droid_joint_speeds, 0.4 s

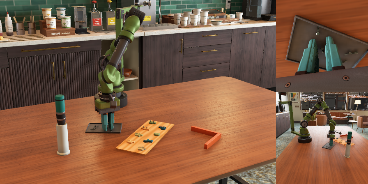R joints 26 37 -52 123 -125 -50 -51, 115 -319 18, -2 2 -100, -67 -75 0, 18. Camera 664 -1599 605, -29 91 -30, 95 31 0

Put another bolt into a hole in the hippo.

[0.01, 0.01, 0.02, 0.00, 0.01, 0.02, -0.03, 0.86]
